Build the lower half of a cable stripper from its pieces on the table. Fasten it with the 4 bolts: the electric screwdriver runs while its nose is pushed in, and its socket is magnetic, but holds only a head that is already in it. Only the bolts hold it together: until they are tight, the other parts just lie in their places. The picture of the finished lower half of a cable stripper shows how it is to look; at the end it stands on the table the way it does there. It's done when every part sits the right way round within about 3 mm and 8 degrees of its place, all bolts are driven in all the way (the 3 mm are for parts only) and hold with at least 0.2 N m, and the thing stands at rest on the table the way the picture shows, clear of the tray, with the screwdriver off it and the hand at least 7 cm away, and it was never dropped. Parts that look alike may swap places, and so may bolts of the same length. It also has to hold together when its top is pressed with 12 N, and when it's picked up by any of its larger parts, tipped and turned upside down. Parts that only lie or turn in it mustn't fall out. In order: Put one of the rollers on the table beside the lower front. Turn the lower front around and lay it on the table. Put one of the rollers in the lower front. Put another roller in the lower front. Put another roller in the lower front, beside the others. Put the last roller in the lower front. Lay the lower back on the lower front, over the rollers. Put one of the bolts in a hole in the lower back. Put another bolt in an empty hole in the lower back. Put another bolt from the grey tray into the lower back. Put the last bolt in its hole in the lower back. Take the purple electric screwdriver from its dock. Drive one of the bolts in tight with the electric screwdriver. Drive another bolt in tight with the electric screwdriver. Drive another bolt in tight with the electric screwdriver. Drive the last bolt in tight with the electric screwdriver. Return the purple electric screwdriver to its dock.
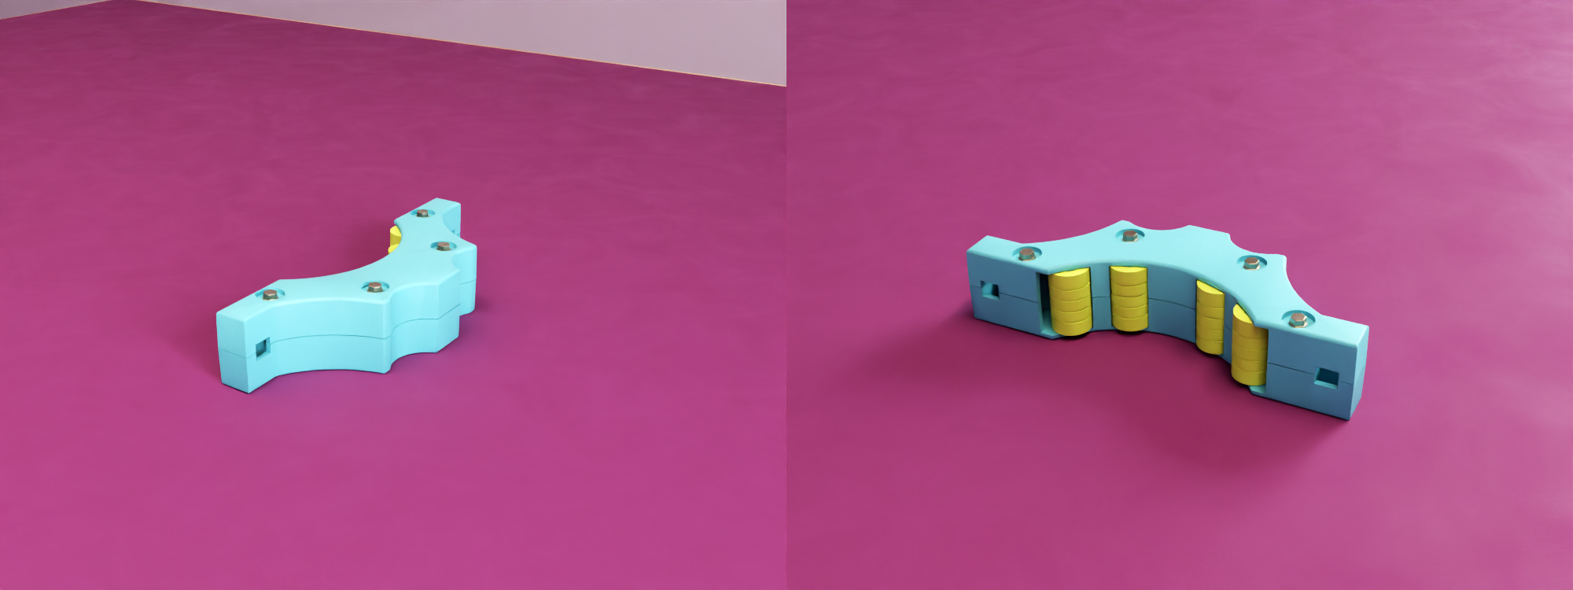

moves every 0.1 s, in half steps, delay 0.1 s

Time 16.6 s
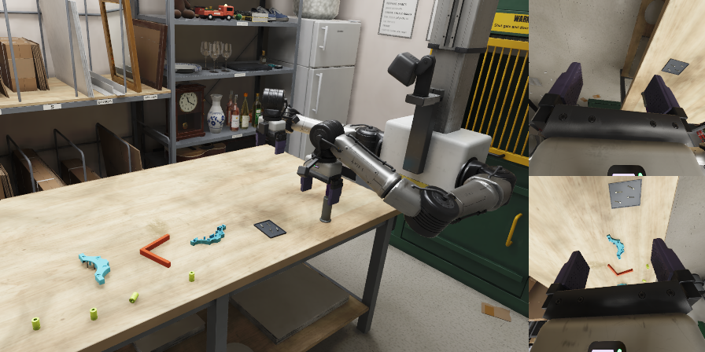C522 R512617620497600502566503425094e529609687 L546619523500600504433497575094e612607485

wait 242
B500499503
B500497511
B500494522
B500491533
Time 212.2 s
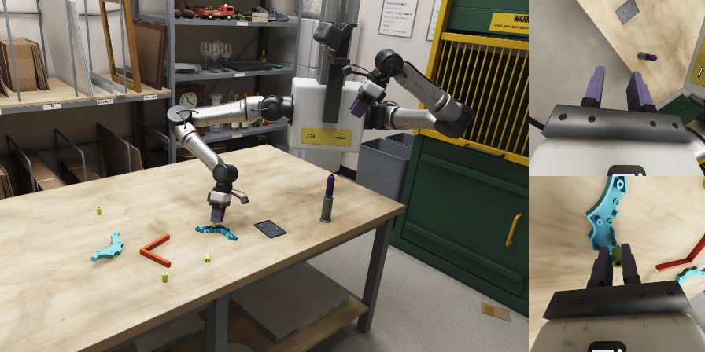C522 R471688604487595472475469408017e422613669 L578572588461591510514495599036e664575597

hold
hold
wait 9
R502506502498500502500
R501510504496500501500
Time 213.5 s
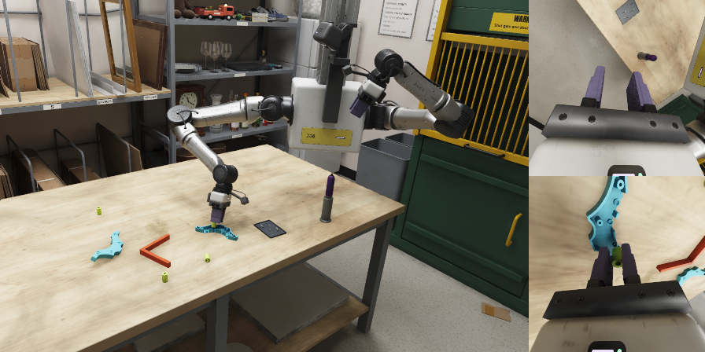C522 R471689604487595472475469408017e422613669 L578572588461591510514495599036e664575597

R502514502
R500514500
R500512500
R500508500
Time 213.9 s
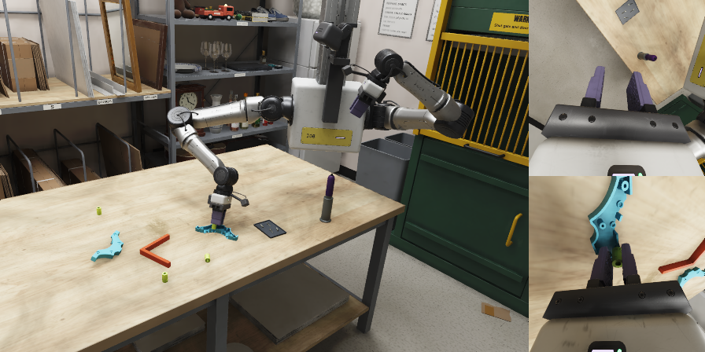C522 R471691604487594470475467409017e422615669 L578572588461591510514495599036e664575597

R500506498
hold
R499500496
R499502494
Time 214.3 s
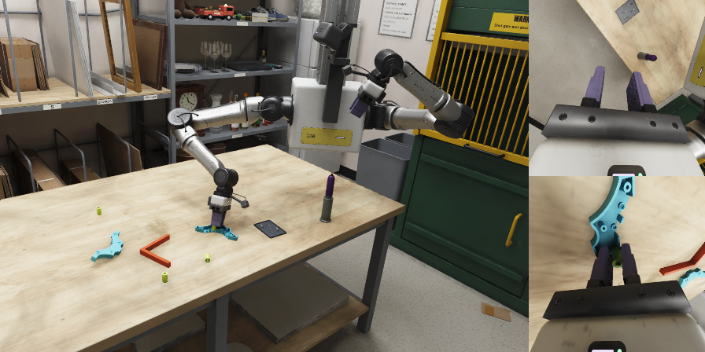C522 R471692604487594470475467409017e422616669 L578572588461591510514495599036e664575597

R497502494502500498500
R497500496506500497500
R497500496515500494500
R497502494523500493500
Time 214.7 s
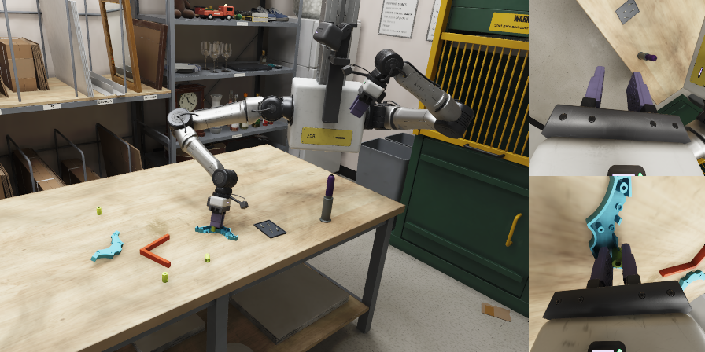C522 R471693603488595472474470408017e422616669 L578572588461591510514495599036e664575597

R497502492527500491500
R499502494528500489500
R499502496526500489500
R500500498523500491500
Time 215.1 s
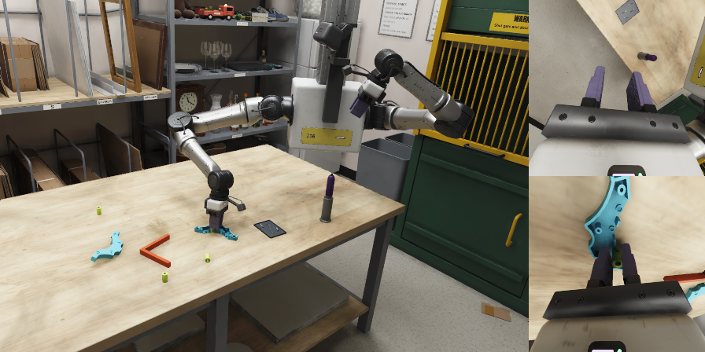C522 R470692601494599491473489404017e423619666 L578572588461591510514495599036e664575597

R500500500515500496500
R500500500506500499500
hold
hold
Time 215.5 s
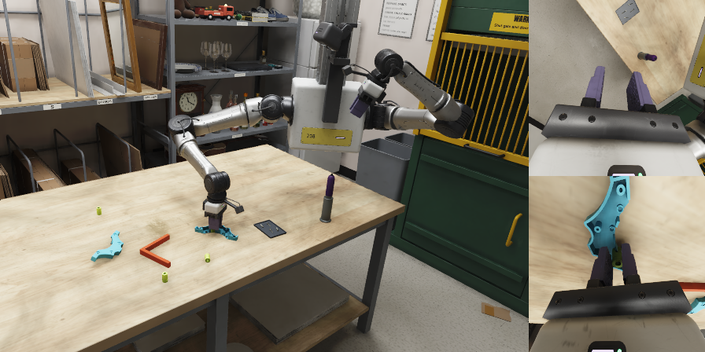C522 R470692601499600502473502404017e425622663 L578572588461591510514495599036e664575597

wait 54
R500500500500500500515
R500500500500500500510
hold
hold
hold
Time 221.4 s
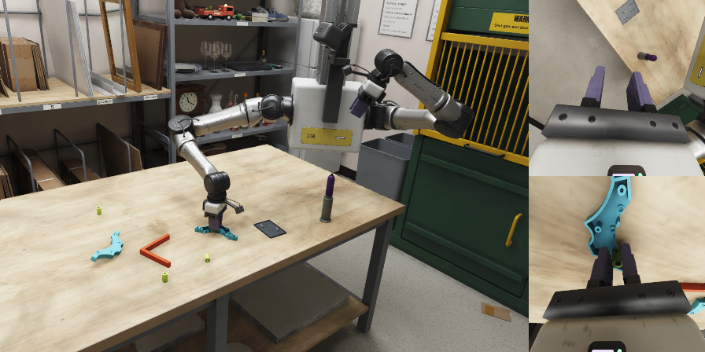C522 R470692601499600502473502404018e425622663 L578572588461591510514495599036e664575597

hold
R500496500
R498490498
R497480496
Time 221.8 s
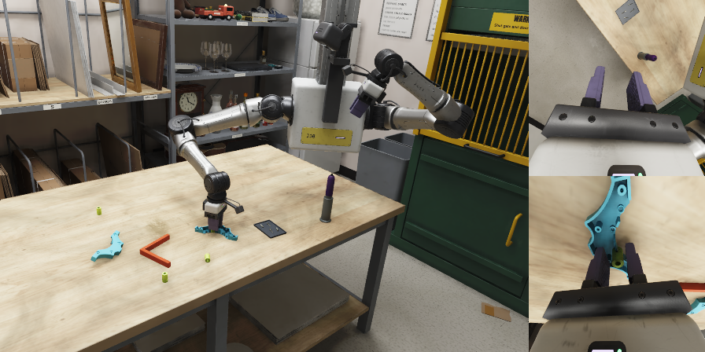C522 R470692601499600502473502404027e424622663 L578572588461591510514495599036e664575597

R497466494500502500500
R494458483499510496500
R486458466497520492500
R481464445495530489511
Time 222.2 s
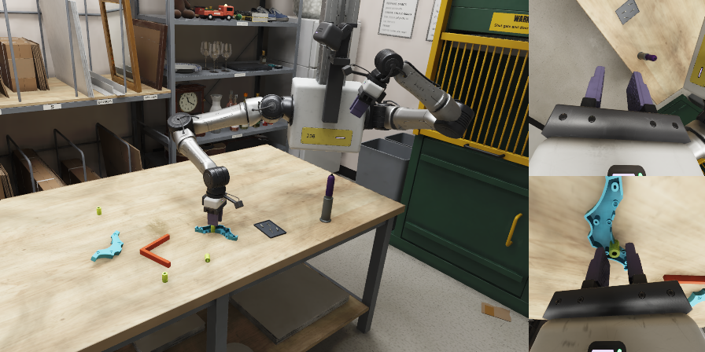C522 R469685599500600502470502405027e424619663 L578572588461591510514495599036e664575597

R475474424492542485500
R471484412488550480500
R466488407486556480500
R462490404484558482500
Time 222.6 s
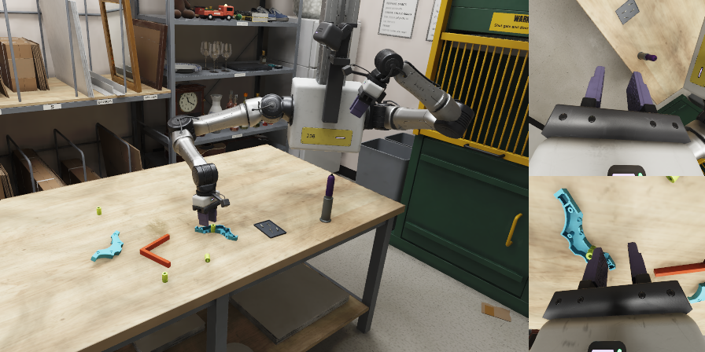C522 R464679583511599495443502418037e425621659 L578572588461591510514495599036e664575597

R462492404482558486500
R460492400479560487500
R461490398477560489500
R459492396477558491500
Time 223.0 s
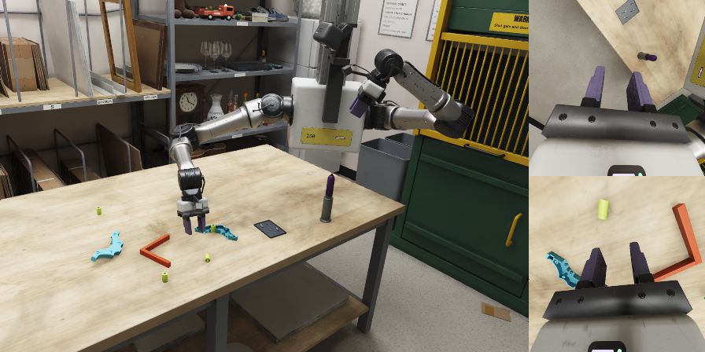C522 R456676561517596476414502450038e429628652 L578572588461591510514495599036e664575597

R457492396476558495500
R457490398474560497500
R458486400474560501500
R463492409475554503500
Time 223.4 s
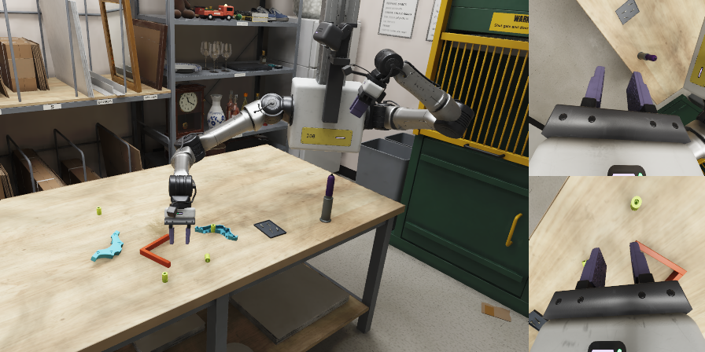C522 R447674537507589455400503491038e437634641 L578572588461591510514495599036e664575597

R468502419479546503500
R476516438485536504500
R485526462489524505500
R490528481493514505500
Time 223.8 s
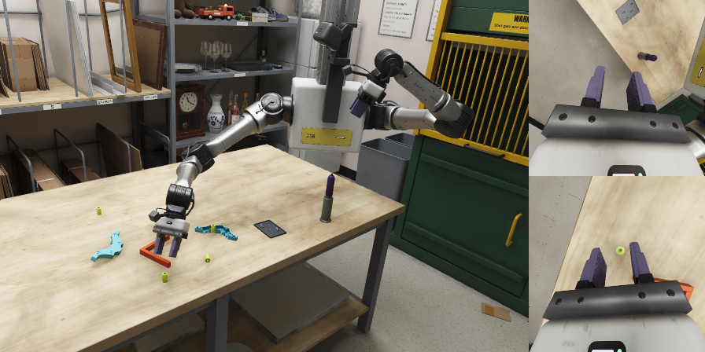C522 R440674520488582444403503525038e447638629 L578572588461591510514495599036e664575597

R495526493
R498518498
hold
hold
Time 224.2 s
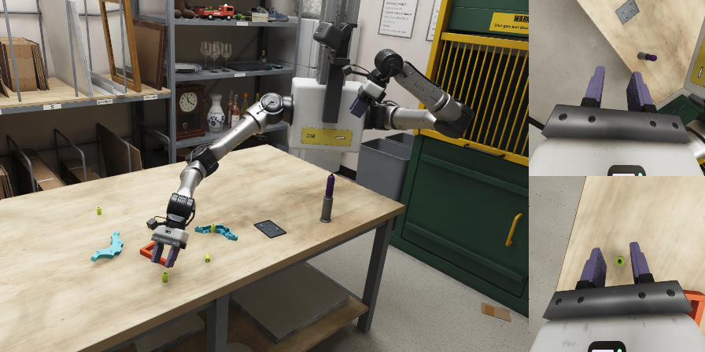C522 R438680517483580442405502531038e450640626 L578572588461591510514495599036e664575597

R500500500
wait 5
R500502500
R500506498
R500514498
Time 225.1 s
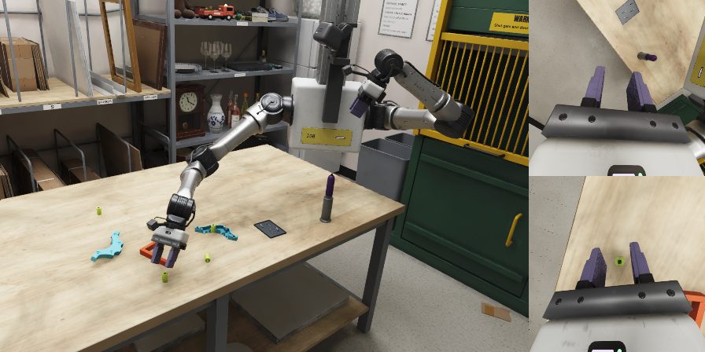C522 R438680517482580442405502531038e450640626 L578572588461591510514495599036e664575597

R500522498
R500530500
R500530500
R498526500500500500489
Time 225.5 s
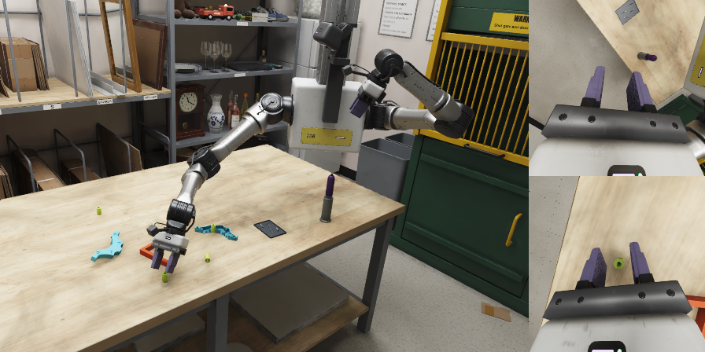C522 R438686517483580442405502531038e452642625 L578572588461591510514495599036e664575597

R498516500
R500508502
hold
R500502500
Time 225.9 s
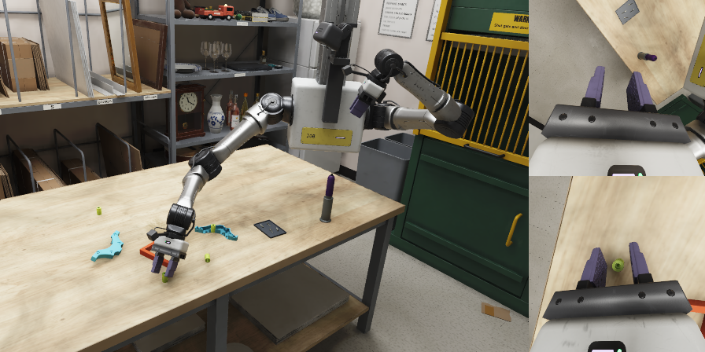C522 R438689517483580442405502531032e453643625 L578572588461591510514495599036e664575597

R500500500500500500473
hold
hold
hold
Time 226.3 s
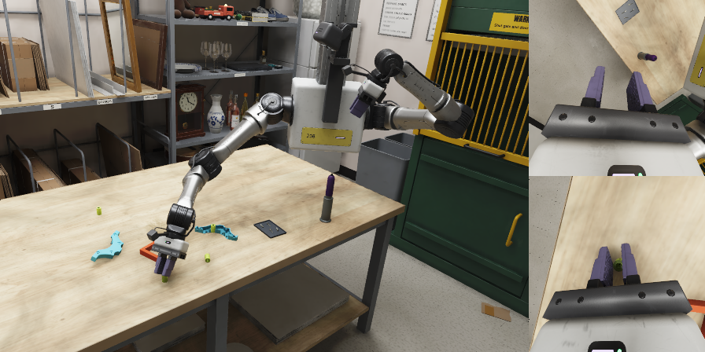C522 R438689517483580442405502531016e453643625 L578572588461591510514495599036e664575597

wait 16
R500492498
R500484498
R500470498
R500456500
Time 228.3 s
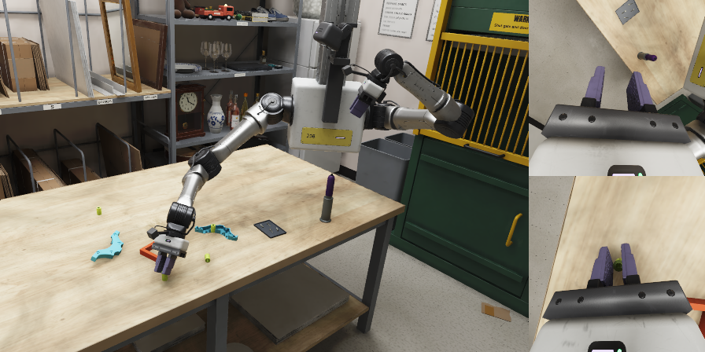C522 R438686516483580442405502531016e453642625 L578572588461591510514495599036e664575597

R500448502
R500448502
R498460500
R500474498
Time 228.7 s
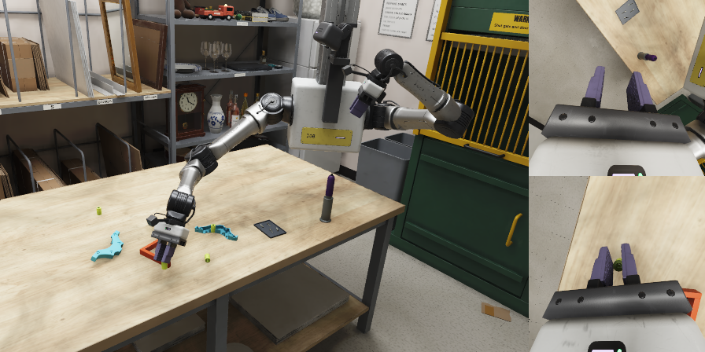C522 R438675517482580442405502531016e449639626 L578572588461591510514495599036e664575597

R502488498
R500496500
hold
hold
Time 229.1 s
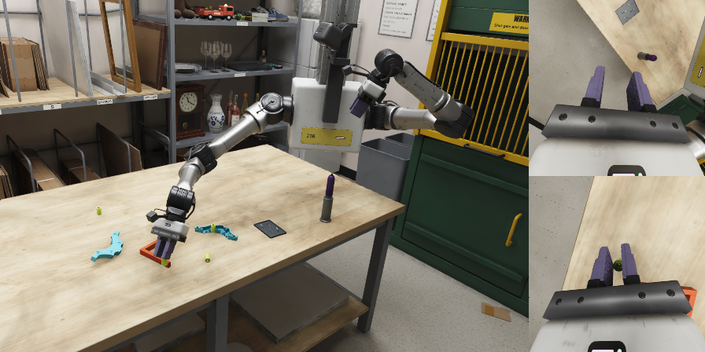C522 R438673517483580442405502531016e449638626 L578572588461591510514495599036e664575597

hold
B497497492
B491492475
B484487457
B481484448
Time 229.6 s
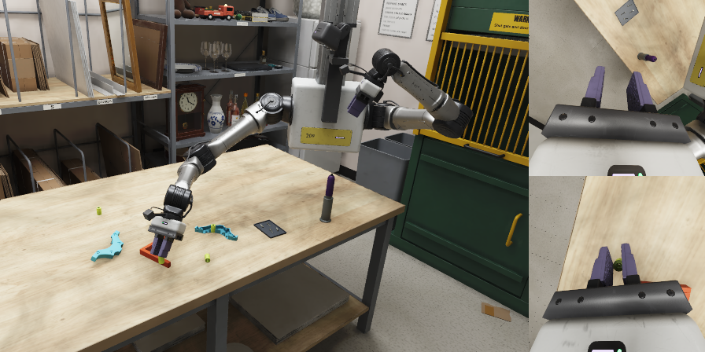C522 R432673521481580443406502534016e445638631 L574572589461591511517495598036e660575596

B483483450
B488487462
B494494481
hold
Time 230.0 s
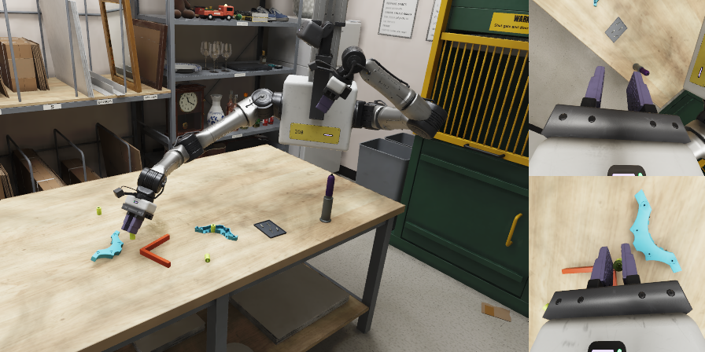C522 R401673552473580446412502547016e431638658 L551572598463591517531495595036e639575592

hold
hold
R496498501
hold
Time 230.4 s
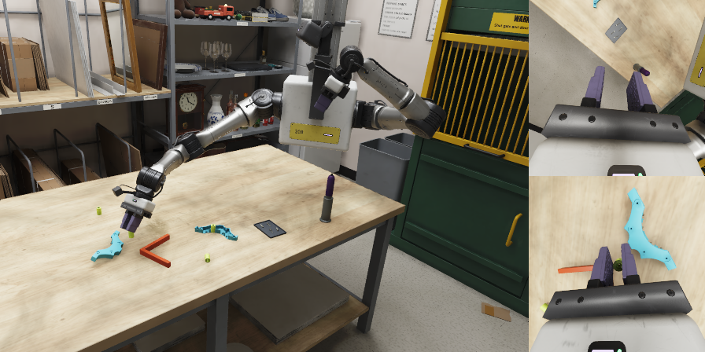C522 R401673552472580446412502547016e431638658 L551572598463591517532495595036e638575591

hold
hold
hold
hold
